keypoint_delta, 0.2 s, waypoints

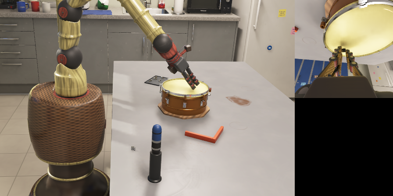R 233 543 1492, 57 76 32, -49 0 87, 12. Base. Camera 694, 1 39 92, 100 -3 0

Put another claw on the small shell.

R501504499495500511506500491
